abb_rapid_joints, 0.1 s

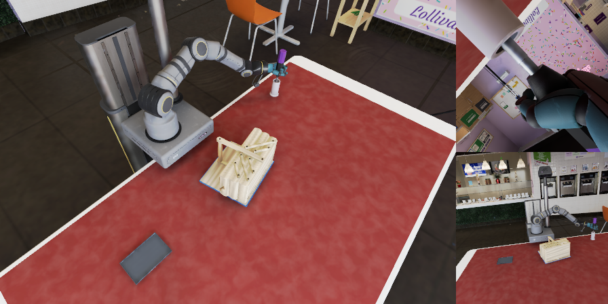R joints -103 65 -27 72 -120 40 69, 245 646 155, 97 26 -5, -26 97 -3, 0, tips 31 55 85, 16 29 61, 5 28 60. Torso joints 515. Base. Camera 761 -390 946, -40 46 -79, 74 67 1
MoveAbsJ [-103.0,65.2,-26.6,71.8,-119.8,39.6,69.3], vmax, fine, tool0;
g_MoveTo 0.0;
Set_thumb [31.2,54.9,85.3];
Set_index [16.5,29.0,60.6];
Set_middle [4.5,28.3,60.0];
Set_torso [515.4];
Set_base [0.0,0.0,0.0];

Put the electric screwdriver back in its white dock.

MoveAbsJ [-102.3,68.7,-25.8,70.0,-120.4,41.0,71.2], vmax, fine, tool0;
Set_thumb [28.1,58.9,83.3];
Set_index [18.1,36.9,44.8];
Set_middle [4.7,38.1,47.8];
Set_base [0.2,-0.1,0.0];
